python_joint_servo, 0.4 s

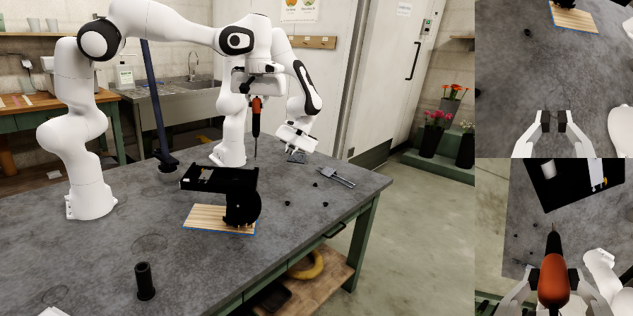R joints 33 14 26 90 -9 77 -50, 427 155 419, 4 -2 -100, -94 -34 -4, 34. L joints -26 1 -14 156 50 64 48, 357 461 134, 16 -76 -64, -83 -46 33, 10. Camera 1132 -550 649, -69 60 -41, 65 76 2
right.servo_j([0.568, 0.237, 0.454, 1.567, -0.154, 1.349, -0.869])
right.gripper.move(0.034)
left.servo_j([-0.451, 0.013, -0.241, 2.726, 0.872, 1.112, 0.843])
left.gripper.move(0.010)

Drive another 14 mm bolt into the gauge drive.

right.servo_j([0.469, -0.027, 0.431, 1.832, -0.077, 1.334, -1.258])
right.gripper.move(0.000)
left.servo_j([-0.514, -0.029, -0.301, 2.727, 0.536, 0.921, 1.161])
